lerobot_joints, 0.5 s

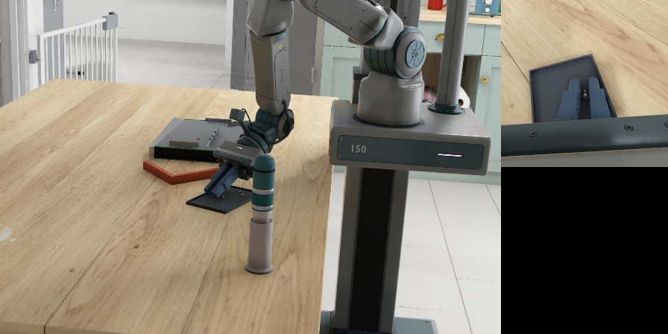R joints 45 57 -21 141 153 78 11, 320 -367 20, 67 -50 -55, -60 -80 -1, 11. Torso joints 506. Base. Camera 1964 -151 581, -95 -8 -29, -10 99 4
{"j1.pos": 45.0, "j2.pos": 57.1, "j3.pos": -20.9, "j4.pos": 140.5, "j5.pos": 153.2, "j6.pos": 78.0, "j7.pos": 11.4, "grip.pos": 10, "t1.pos": 505.9, "forward.pos": 0.0, "left.pos": 0.0, "turn_left.pos": 0.0}

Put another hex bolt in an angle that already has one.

{"j1.pos": 45.1, "j2.pos": 57.5, "j3.pos": -20.9, "j4.pos": 140.7, "j5.pos": 153.3, "j6.pos": 78.6, "j7.pos": 11.1, "grip.pos": 10, "t1.pos": 505.9, "forward.pos": 0.0, "left.pos": 0.0, "turn_left.pos": 0.0}
